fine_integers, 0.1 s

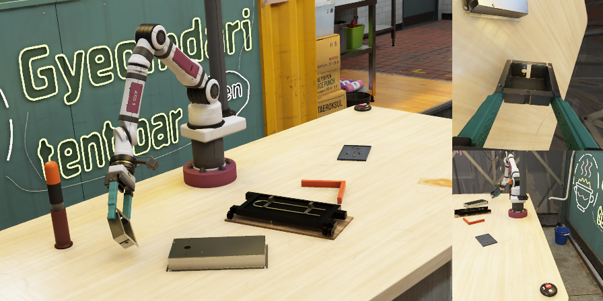R 227 -491 90, 52 -53 -67, 31 -61 73, 66. Camera 1545 -1274 748, -72 63 -31, 67 74 -7
22708,-49059,9008,22634,6598,4943,6639

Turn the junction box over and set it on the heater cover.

22057,-47101,9583,21805,10455,3244,5641
